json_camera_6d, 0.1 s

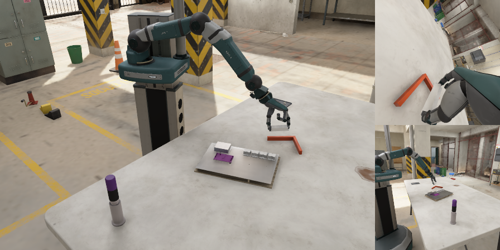R 423 7 1471, 6 99 15, 100 -5 -4, 47, tips 15 5 124, 15 89 125, 7 45 63. Base. Camera 815, -4 -88 -48
{"arm": {"position": [0.423, 0.007, 1.471], "rotation": [0.031, -0.149, 0.988, 0.998, -0.050, -0.039], "gripper": 0.047, "thumb": [0.015, 0.005, 0.124], "index": [0.015, 0.089, 0.125], "middle": [0.007, 0.045, 0.063]}, "base": [0.000, 0.000, 0.000]}

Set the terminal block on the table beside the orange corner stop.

{"arm": {"position": [0.429, 0.003, 1.478], "rotation": [0.014, -0.148, 0.989, 0.998, -0.058, -0.023], "gripper": 0.033, "thumb": [0.015, 0.011, 0.125], "index": [0.015, 0.083, 0.126], "middle": [0.007, 0.045, 0.063]}, "base": [-0.041, 0.001, -0.060]}
